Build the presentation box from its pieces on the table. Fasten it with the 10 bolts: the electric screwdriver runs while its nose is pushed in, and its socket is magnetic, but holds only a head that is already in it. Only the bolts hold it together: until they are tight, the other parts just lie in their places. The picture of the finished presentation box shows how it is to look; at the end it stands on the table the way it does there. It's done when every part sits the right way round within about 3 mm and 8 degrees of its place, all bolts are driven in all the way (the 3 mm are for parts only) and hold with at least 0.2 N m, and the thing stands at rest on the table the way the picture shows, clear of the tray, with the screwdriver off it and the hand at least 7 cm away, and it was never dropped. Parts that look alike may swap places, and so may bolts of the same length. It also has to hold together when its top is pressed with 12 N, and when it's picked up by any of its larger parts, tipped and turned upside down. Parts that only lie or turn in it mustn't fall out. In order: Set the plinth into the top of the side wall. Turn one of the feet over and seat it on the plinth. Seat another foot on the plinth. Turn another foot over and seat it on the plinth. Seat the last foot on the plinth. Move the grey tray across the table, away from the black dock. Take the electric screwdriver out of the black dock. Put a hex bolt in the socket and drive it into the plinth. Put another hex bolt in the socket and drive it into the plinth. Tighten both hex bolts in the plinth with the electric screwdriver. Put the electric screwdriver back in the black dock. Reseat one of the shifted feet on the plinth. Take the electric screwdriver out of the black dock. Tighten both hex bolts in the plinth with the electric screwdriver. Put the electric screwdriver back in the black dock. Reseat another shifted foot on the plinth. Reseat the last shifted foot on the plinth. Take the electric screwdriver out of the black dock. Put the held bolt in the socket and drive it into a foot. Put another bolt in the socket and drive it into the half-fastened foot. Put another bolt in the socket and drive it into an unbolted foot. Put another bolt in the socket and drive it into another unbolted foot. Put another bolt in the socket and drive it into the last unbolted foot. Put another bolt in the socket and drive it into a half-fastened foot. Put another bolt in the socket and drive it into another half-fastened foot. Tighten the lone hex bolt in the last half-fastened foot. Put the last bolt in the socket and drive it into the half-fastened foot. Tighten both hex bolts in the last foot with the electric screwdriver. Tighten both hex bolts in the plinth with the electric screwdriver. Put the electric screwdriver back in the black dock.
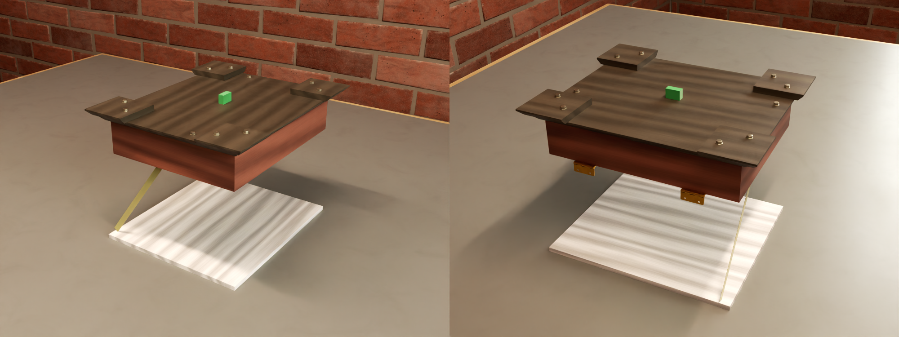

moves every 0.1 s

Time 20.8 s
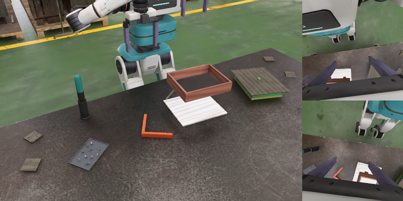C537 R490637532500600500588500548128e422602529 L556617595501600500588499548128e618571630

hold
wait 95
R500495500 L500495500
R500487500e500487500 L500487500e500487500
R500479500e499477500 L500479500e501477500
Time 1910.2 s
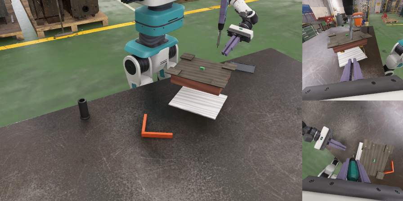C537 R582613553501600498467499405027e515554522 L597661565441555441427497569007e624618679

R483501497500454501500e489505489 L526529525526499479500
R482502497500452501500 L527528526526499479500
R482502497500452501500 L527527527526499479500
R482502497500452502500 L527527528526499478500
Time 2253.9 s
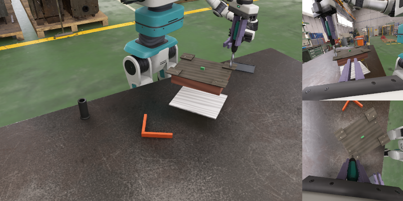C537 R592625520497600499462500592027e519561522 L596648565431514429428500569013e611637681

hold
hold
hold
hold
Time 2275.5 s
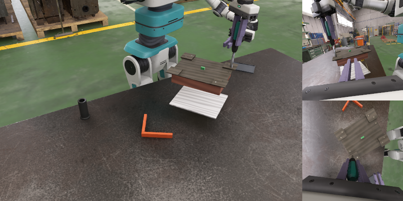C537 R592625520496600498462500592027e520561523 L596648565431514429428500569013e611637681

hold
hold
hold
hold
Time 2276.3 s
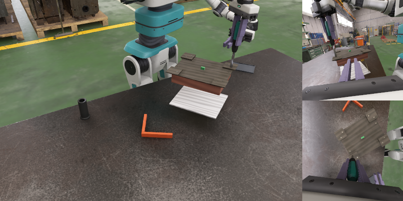C537 R592625520496600498462500592027e520561523 L596648565431514429428500569013e611637682

hold
hold
hold
hold
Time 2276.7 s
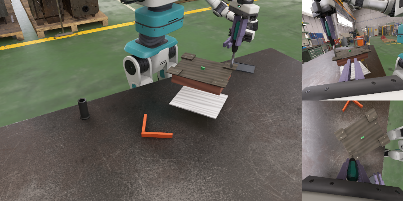C537 R592625520496600498462501592027e520561523 L596648565431514429428500569013e611637681

hold
hold
hold
hold
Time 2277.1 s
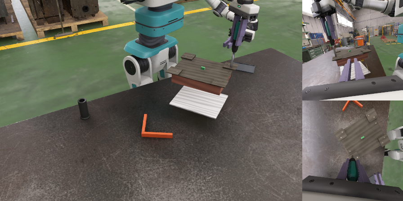C537 R592625520496600498462500592027e520561523 L596648565431514429428500569013e611637681

hold
hold
R499501500
R499500500
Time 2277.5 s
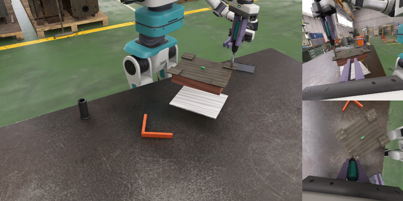C537 R592625520496600498462500592027e520561523 L596648565431514429428500569013e611637681

hold
hold
hold
hold
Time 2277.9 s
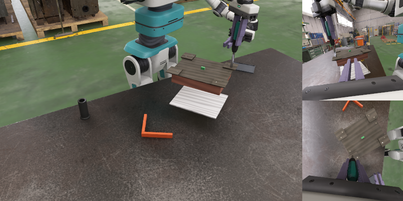C537 R592625520496600498462501592027e520561522 L596648565431514429428500569013e611637681

hold
hold
hold
hold
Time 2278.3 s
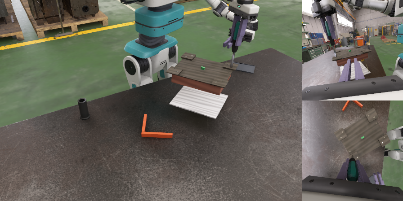C537 R592625520497600498462500592027e520561522 L596648565431514429428500569013e611637681

hold
hold
hold
hold
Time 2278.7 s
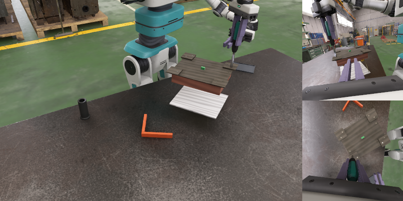C537 R592625520497600498462500592027e520561522 L596648565431514429428500569013e611637681

hold
hold
hold
hold
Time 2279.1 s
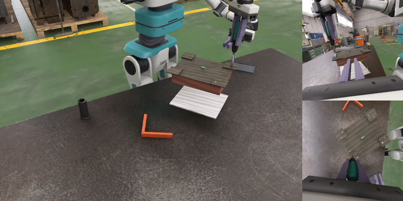C537 R592625520497600498462500592027e519561522 L596648565431514429428500569013e611637681

hold
hold
hold
hold
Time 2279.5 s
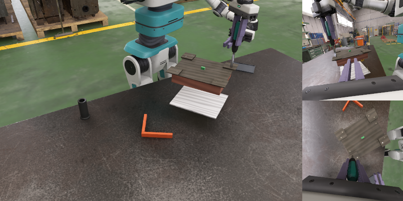C537 R592625520497600498462500592027e520561522 L596648565431514429428500569013e611637681

hold
hold
hold
hold
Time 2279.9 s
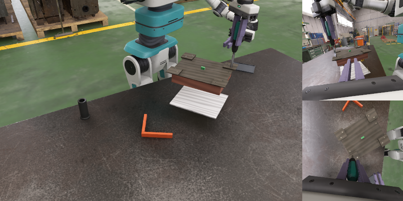C537 R592625520496600498462500592027e520561522 L596648565431514429428500569013e611637681

hold
hold
hold
hold
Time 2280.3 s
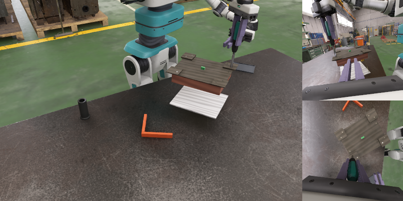C537 R592625520497600498462500592027e519561522 L596648565431514429428500569013e611637681

hold
hold
hold
hold
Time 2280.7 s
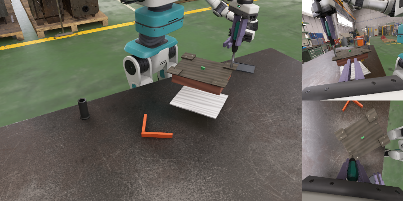C537 R592625520497600498462501592027e520561522 L596648565431514429428500569013e611637681

hold
hold
hold
hold
